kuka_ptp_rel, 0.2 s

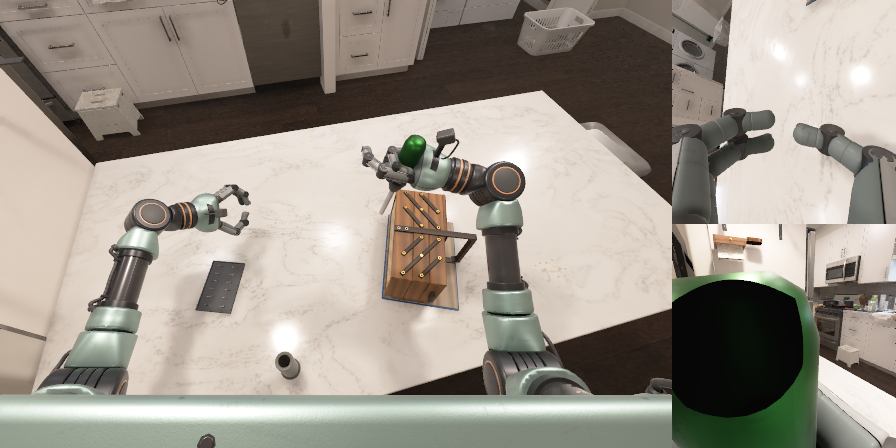R joints 13 8 104 99 -73 24, 519 -50 425, 22 97 12, 97 -23 3, 0, tips 0 5 137, 12 -31 60, -12 -32 62. L joints 8 23 88 69 -61 -24, 588 231 171, 55 -63 -55, -73 -4 -68, 15, tips 0 16 129, 12 -15 130, -12 -16 130. Torso joints 796. Base. Head 0 56. Camera 125 0 785, 56 0 -83, 0 -100 0

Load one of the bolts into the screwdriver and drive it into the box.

R: PTP_REL {A1 4.25, A2 -0.48, A3 -4.06, A4 -0.20, A5 0.81, A6 0.30}
R: SET_index({index_x 0.0, index_y -1.0, index_z -1.0})
L: PTP_REL {A1 -2.45, A2 0.05, A3 4.32, A4 -10.01, A5 -2.98, A6 12.95}
L: GRIP(9.5)
L: SET_thumb({thumb_x 0.0, thumb_y -4.6, thumb_z -1.1})
L: SET_index({index_x 0.0, index_y 1.5, index_z -1.0})
L: SET_middle({middle_x 0.0, middle_y 1.5, middle_z -1.0})
